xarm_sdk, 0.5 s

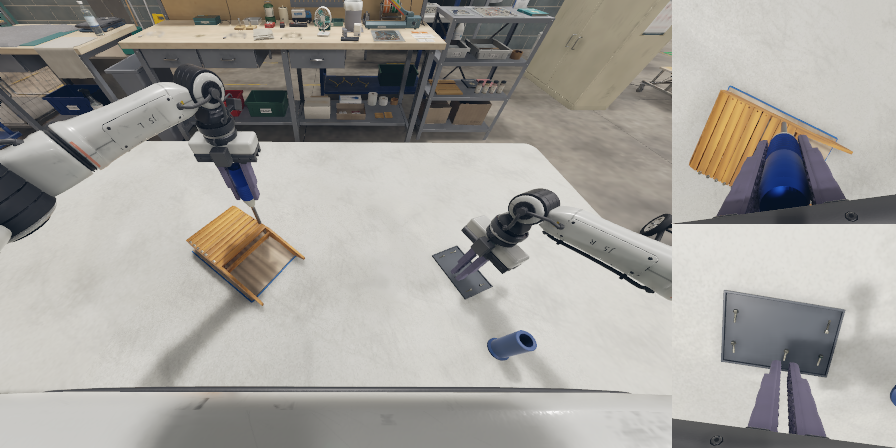R 421 -341 37, -6 14 -99, -92 -39 0, 9. L 573 237 191, 1 0 -100, -1 -100 0, 37. Base. Head 0 52. Camera 144 0 610, 62 0 -79, 0 -100 0
right.set_servo_cartesian([420.9, -341.3, 36.5, -180.0, 8.9, -67.3])
right.set_gripper_position(62)
left.set_servo_cartesian([573.0, 236.6, 190.7, 180.0, -0.3, -0.3])
left.set_gripper_position(243)
base.move(0.0, 0.0, 0.0)
head.move(0.1, 52.0)

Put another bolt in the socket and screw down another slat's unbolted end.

right.set_servo_cartesian([421.9, -342.5, 32.5, -180.1, 10.0, -69.8])
right.set_gripper_position(64)
left.set_servo_cartesian([572.9, 236.8, 186.6, 179.9, -0.3, -0.3])
left.set_gripper_position(0)
base.move(-0.1, 0.0, 0.0)
head.move(0.2, 52.1)
